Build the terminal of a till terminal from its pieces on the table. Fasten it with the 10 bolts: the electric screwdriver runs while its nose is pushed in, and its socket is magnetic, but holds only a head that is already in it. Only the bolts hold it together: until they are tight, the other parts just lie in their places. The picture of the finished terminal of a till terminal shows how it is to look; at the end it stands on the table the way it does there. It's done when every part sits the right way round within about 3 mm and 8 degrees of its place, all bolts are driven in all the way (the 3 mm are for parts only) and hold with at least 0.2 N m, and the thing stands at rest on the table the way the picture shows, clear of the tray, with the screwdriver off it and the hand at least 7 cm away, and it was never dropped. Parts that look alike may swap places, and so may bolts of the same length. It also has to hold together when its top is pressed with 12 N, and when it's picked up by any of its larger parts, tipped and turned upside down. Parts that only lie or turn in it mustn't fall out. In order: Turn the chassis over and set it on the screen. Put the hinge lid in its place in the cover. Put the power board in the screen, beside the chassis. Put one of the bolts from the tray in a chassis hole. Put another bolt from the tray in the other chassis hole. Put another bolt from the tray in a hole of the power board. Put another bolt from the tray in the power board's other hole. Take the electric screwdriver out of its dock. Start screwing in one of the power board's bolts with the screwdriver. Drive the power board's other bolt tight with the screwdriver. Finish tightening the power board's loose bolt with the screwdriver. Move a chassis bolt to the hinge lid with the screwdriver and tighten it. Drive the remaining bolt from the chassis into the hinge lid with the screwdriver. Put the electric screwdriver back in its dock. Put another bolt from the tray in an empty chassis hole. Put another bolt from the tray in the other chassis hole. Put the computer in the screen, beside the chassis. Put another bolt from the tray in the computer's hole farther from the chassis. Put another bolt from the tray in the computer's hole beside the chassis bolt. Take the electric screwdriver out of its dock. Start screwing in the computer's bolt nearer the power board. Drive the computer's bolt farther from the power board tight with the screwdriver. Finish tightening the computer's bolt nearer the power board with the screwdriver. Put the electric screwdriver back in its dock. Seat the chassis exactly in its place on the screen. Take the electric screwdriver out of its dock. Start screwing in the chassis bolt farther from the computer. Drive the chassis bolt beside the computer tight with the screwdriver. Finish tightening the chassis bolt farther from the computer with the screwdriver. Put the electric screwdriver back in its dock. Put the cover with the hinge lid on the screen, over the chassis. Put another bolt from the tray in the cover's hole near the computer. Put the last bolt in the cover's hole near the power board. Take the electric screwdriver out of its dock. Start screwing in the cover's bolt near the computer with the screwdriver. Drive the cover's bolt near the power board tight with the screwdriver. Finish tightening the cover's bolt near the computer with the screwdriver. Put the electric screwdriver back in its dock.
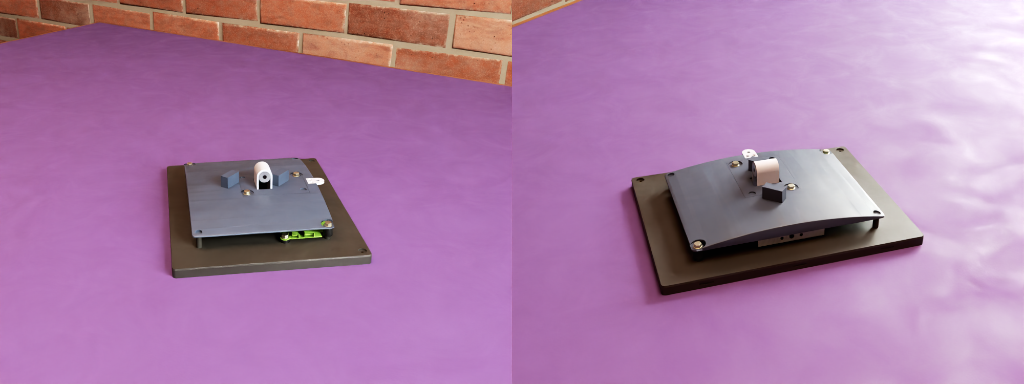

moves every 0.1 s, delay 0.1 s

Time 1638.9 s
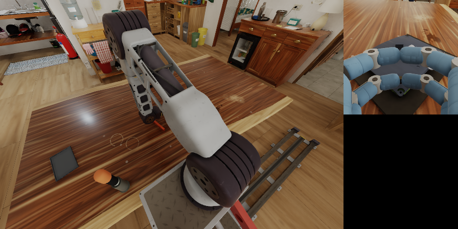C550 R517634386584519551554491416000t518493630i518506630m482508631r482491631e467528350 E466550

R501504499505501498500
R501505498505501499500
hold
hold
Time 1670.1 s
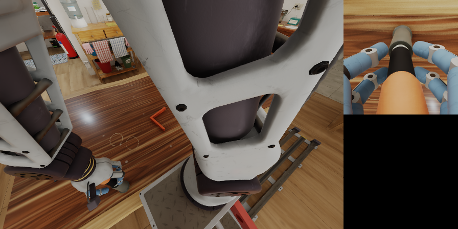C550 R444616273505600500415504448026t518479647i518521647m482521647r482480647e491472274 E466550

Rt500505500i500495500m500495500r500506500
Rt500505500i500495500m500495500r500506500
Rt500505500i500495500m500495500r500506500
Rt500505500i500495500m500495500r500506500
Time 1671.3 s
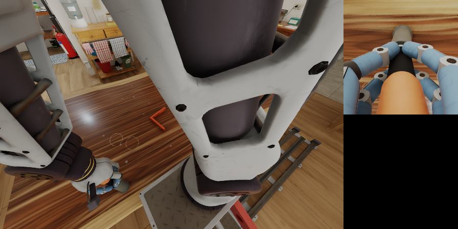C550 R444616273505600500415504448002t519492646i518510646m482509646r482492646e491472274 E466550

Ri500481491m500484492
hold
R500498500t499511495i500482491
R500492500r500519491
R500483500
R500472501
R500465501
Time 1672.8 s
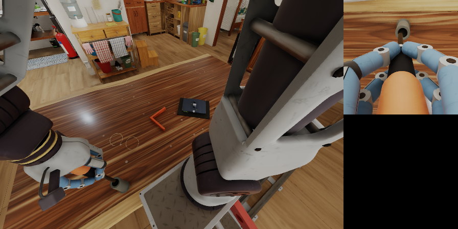C550 R444584273505600500415504448001t519492646i518509646m482508646r482493647e518466274 E466550

hold
hold
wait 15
R502499502
R506499507
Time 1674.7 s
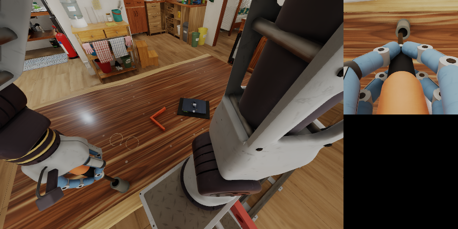C550 R444584273505600500415504448001t519492646i518509646m482508646r482493647e518466275 E466550

R513500515501499500500
R521502526502499500500
R528504534502499499500
R533503538502498499500
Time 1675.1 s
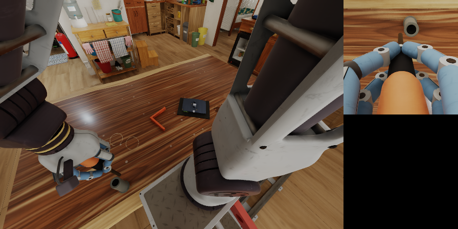C550 R451585281505600502415505447001t519493646i518509646m482508646r482493647e525466275 E466550

R535502539503498499500
R535502539504498498500
R533504540504497498500
R532505542503497497500
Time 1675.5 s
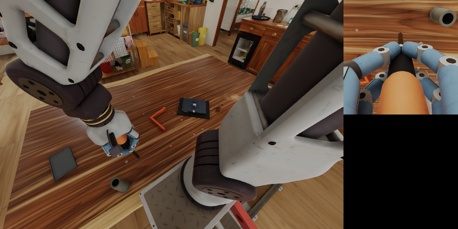C550 R465587298506600505417508445001t519493646i518509646m482508646r482493647e533466273 E466550

R532506544503497497500
R532506543503497496500
R534505542503498496500
R534505544502498496500t499511495
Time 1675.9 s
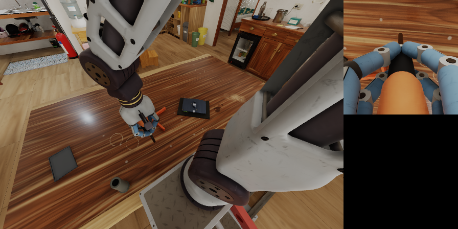C550 R479590315510599508420513442000t519493646i518509646m482508646r482493647e533466271 E466550

R534503545502497496500
R533501546502497495500m500483492
R533500546501497495500
R533502545501497495500
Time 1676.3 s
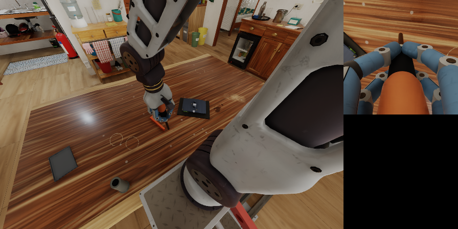C550 R493591334515598510423518439000t519493646i518509646m482508646r482494646e527466275 E466550

R533503543501497495500
R532503542500497495500
R531504544499497494500
R531506545499498494500
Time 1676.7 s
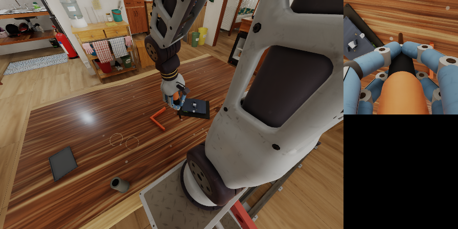C550 R507592352520598509426521436000t519494646i518509646m482508646r482494646e523467286 E466550

R530506546499498495500
R530504548498497495500i500482491
R530504550497497495500
R529504550497497495500
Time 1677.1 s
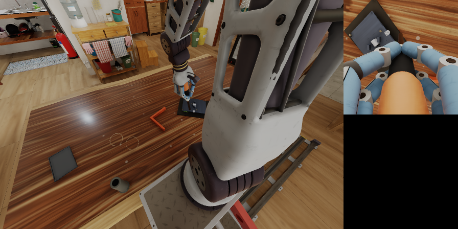C550 R520595371527596507430524433000t519494646i518509646m482508646r482494646e521470303 E466550

R529504548497498495500
R531504548497498496500
R533506547497498497500
R532511546498498497500
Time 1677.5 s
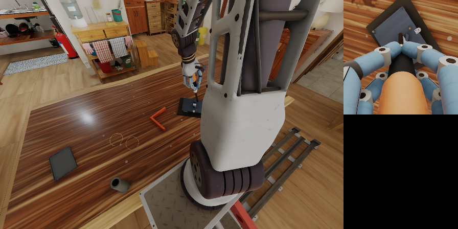C550 R533597390532595502433524429000t519494646i518509646m482508646r482494646e523476321 E466550

R528518540499499498500
R521525529499499499500
R513525517
R505519508
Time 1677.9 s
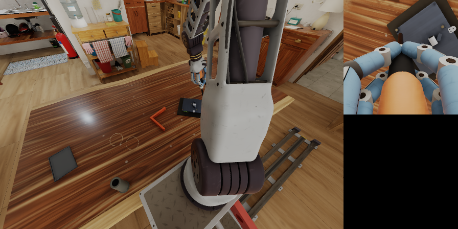C550 R544605404533594500435523428000t519494646i518509646m482508646r482494646e526485335 E466550

R501510502
R499504500
hold
hold
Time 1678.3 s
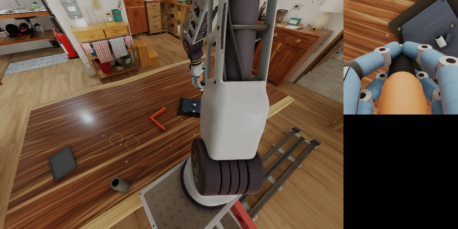C550 R544610406534594500435523428000t519494646i518509646m482508646r482494646e526486337 E466550

hold
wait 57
R500497500
R500492500
R500490500500501500500
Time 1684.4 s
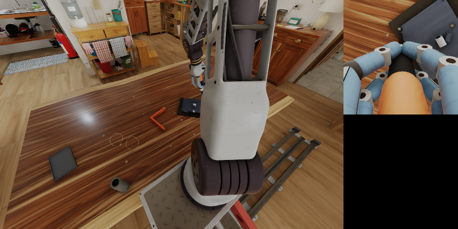C550 R544608406534594500435523428000t519494646i518509646m482508646r482494646e526485336 E466550

R500492500501502500500
R501495501502508501500
R503494502503518502500
R505495505505531502500
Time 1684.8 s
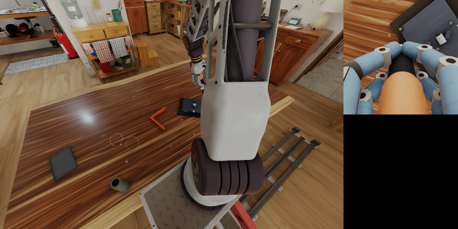C550 R545606406532595499426524437000t519494646i518509646m482508646r482494646e526485335 E466550

R506495507508542503500
R508495507509550503500
R510493506508553503500
R511495506507553502500r500519491
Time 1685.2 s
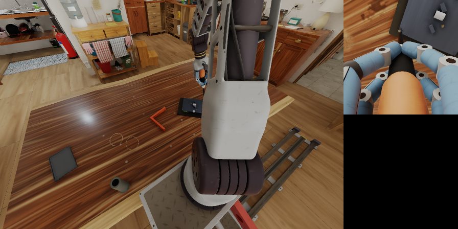C550 R548604409525596490403525501000t519494646i518509646m482508646r482494646e530487339 E466550

R512495506506554502500
R513496506505554501500
R514496505504554501500i500482491
R515498504503554501500
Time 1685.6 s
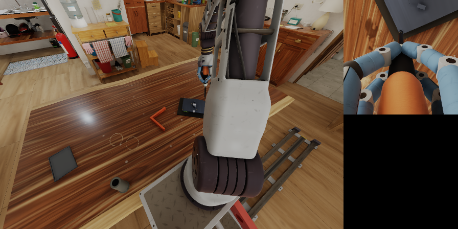C550 R552603410514598484426521563000t519494646i518509646m482508646r482494647e534490341 E466550

R516497503502554500500
R517498502500554500500
R517499500499555501500r500518490
R518500498498555501500
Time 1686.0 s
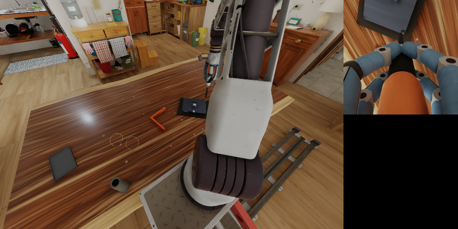C550 R559602411497598480502520598000t519494646i518509646m482508646r482494647e543493344 E466550

R518501497496554501500
R518502496494554501500
R517502495493554501500
R516502495492552502500
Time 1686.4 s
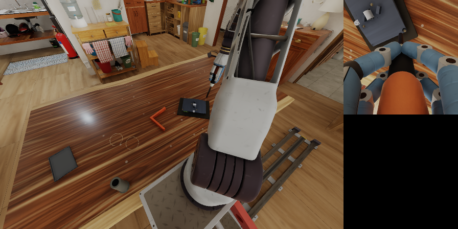C550 R565603410482597482564526573000t519494646i518509646m482508646r482494647e550495344 E466550

R515504494491550503500
R513505494492543503500
R509505494493532502500
R506504496495520501500
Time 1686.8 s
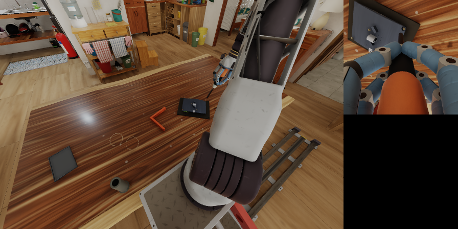C550 R571605407467594488593534510000t519494646i518509646m482508646r482494647e558496342 E466550

R504504498498510501500
R503505499500504500500
R502509499
R501508499
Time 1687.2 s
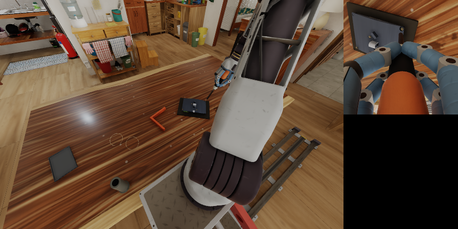C550 R572608407465593489594535500000t519494646i518509646m482508646r482494647e560497343 E466550

hold
R500500500
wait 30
R499499501
R498499503
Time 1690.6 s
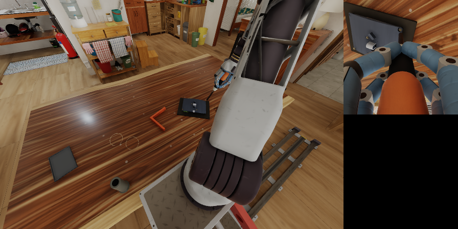C550 R572609407466593489594535501000t519494646i518509646m482508646r482494647e560498343 E466550

R497499504
R497499504
hold
hold
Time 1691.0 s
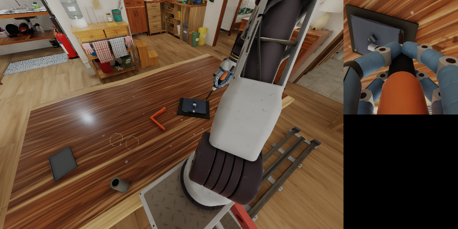C550 R571609408466593489594535501000t519494646i518509646m482508646r482494647e560498344 E466550

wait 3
R500500500
R500501501
R500503501
R500504501
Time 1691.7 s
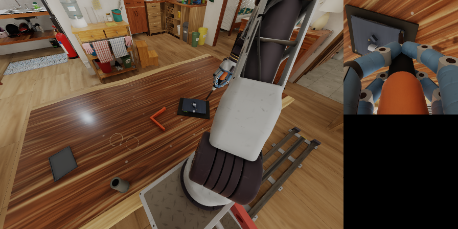C550 R571610408466593489594535501000t519494646i518509646m482508646r482494647e560499344 E466550

hold
R500500499
hold
R501499500
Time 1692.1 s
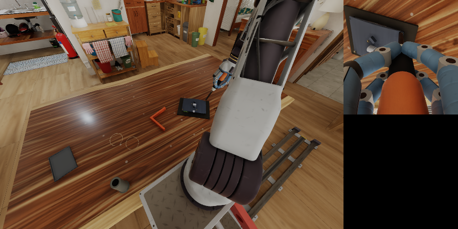C550 R571611408466593489594535501000t519494645i518509646m482508646r482494647e560499345 E466550

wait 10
R500499499
hold
R500499499
hold
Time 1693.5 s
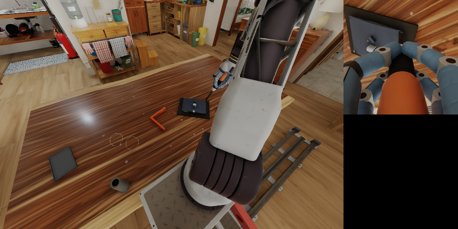C550 R571611408466593489594535501000t519494645i518509646m482508646r482494647e560499344 E466550

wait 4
R499501500
R499502500
hold
hold
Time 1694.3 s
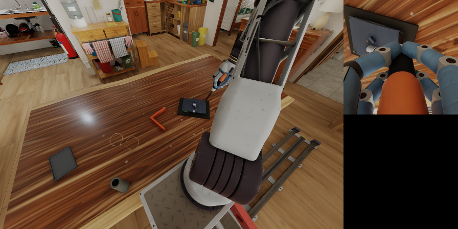C550 R571612408466593489594535501000t519494645i518509646m482508646r482494647e560499345 E466550

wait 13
R501499501
R501498501
hold
hold
hold
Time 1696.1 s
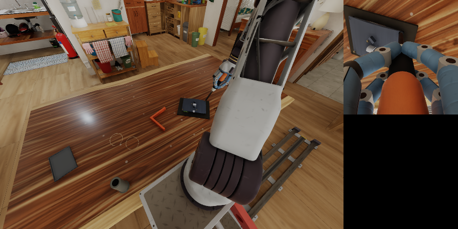C550 R571611408466593489594535501000t519494645i518509646m482508646r482494647e560499345 E466550

hold
hold
hold
hold
R500500500
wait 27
R500501500
R500502500
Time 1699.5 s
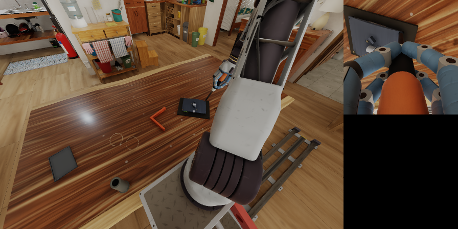C550 R571612408466593489594535501000t519494645i518509646m482508646r482494647e560499345 E466550

R500502500
hold
hold
hold
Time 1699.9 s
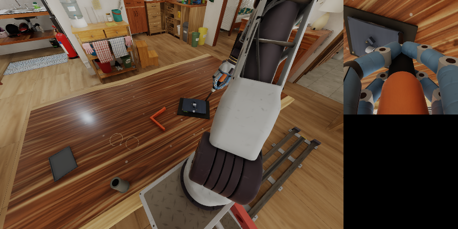C550 R571613408466593489594535501000t519494645i518509646m482508646r482494647e560500345 E466550

hold
hold
hold
hold
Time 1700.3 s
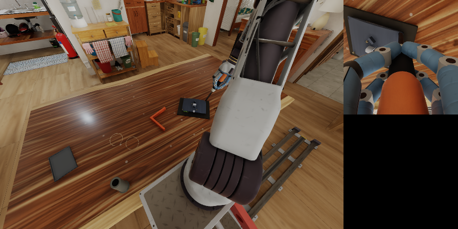C550 R571613408466593489594535501000t519494645i518509646m482508646r482494647e560500345 E466550

R500500500
hold
R501499500
hold
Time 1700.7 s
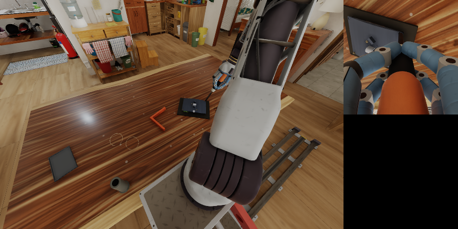C550 R571613408466593489594535501000t519494645i518509646m482508646r482494647e560500345 E466550

hold
hold
hold
hold
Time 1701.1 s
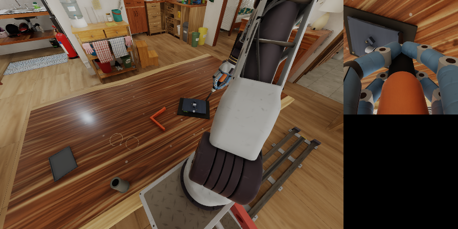C550 R571613408466593489594535501000t519494645i518509646m482508646r482494647e560500345 E466550

hold
hold
R500500500
hold
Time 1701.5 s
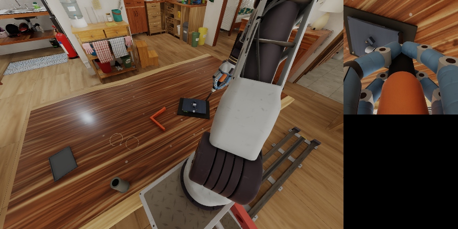C550 R571613408466593489594535501000t519494645i518509646m482508646r482494647e560500345 E466550

hold
hold
hold
hold
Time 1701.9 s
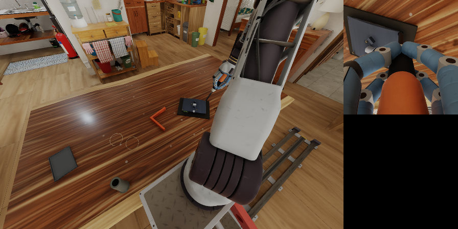C550 R571613408465593489594535501000t519494645i518509646m482508646r482494647e560500345 E466550

hold
hold
hold
hold
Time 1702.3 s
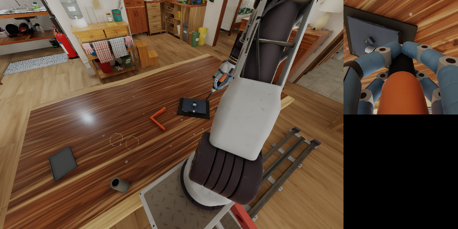C550 R571613408465593489594535501000t519494645i518509646m482508646r482494647e560500345 E466550

hold
hold
hold
hold
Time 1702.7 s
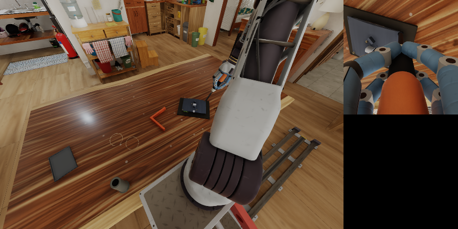C550 R571613408465593489594535501000t519494645i518509646m482508646r482494647e560500345 E466550

hold
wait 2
R498500499
R497499499501500498500
R495499498501500497500
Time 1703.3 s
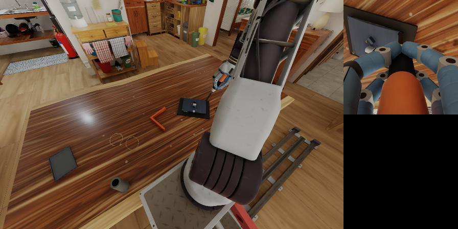C550 R570613408466593489594535501000t519494645i518509646m482508646r482494646e560499345 E466550

R494498498502500495500
R493498497502500494500
R491497498502500493500
R490498498502500493500
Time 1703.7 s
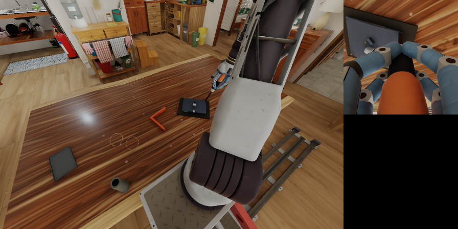C550 R568612407472596491596528501000t519494645i518509646m482508646r482494646e556495342 E466550

R489498497503500492500
R489499497503500492500
R489499496502500492500
R489499497502500492500
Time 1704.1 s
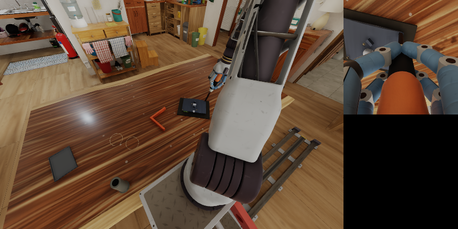C550 R565611406482598495598518502000t519494645i518509646m482508646r482494646e551492340 E466550

R489499496503500492500
R490500496503500493500t499510495
R491500497502500494500
R492500498502500495500
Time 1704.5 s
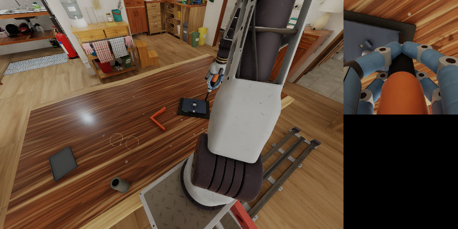C550 R560610405495600499600505503000t519494645i518509646m482508646r482495646e544487336 E466550

R493500498502500496500
R496500498501500497500
R498500499
hold
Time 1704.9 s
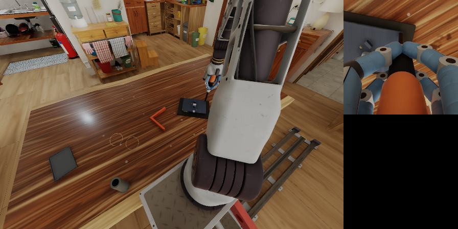C550 R558610404501600500600499503000t519495645i518509646m482508646r482494646e542486335 E466550

R499500500500500500500
hold
hold
hold
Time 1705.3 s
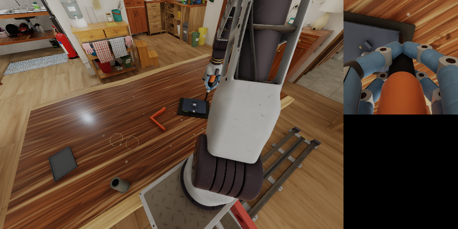C550 R558610404501600501600498503000t519495645i518509646m482508646r482495646e541486335 E466550

hold
R500500501
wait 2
R500500500
hold
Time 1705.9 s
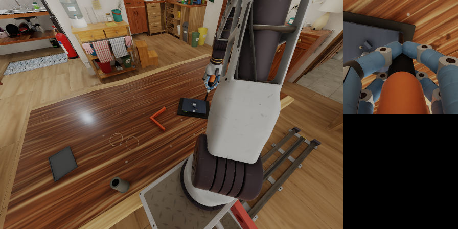C550 R558610404501600500600499503000t519495645i518509646m482508646r482494646e541486335 E466550

hold
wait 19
R500501500
R500504500
R500506500
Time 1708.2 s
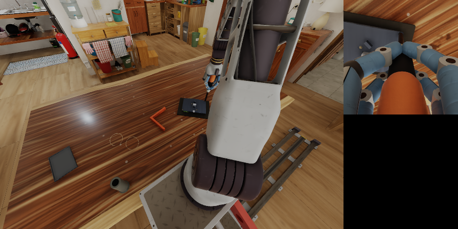C550 R558611404501600500600499503000t519495645i518509646m482508646r482494646e542486335 E466550

hold
hold
hold
hold
